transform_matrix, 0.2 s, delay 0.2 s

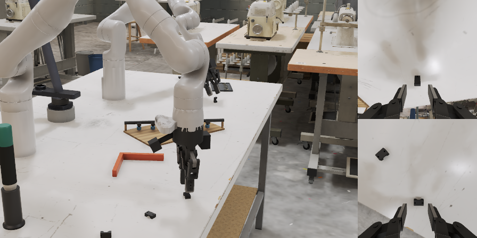R 627 -440 810, 1 0 -100, -54 84 0, 42. L 466 429 813, 45 -22 -87, 44 90 0, 42. Camera 946 -1486 1326, -30 90 -31, 95 32 1
right matrix: -0.845 -0.535 0.006 0.627 -0.535 0.845 0.000 -0.440 -0.004 -0.003 -1.000 0.810; gripper: 0.042
left matrix: -0.780 0.439 0.447 0.466 0.381 0.899 -0.217 0.429 -0.497 0.001 -0.868 0.813; gripper: 0.042

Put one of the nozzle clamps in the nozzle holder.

right matrix: -0.845 -0.535 0.005 0.627 -0.535 0.845 -0.001 -0.438 -0.004 -0.003 -1.000 0.796
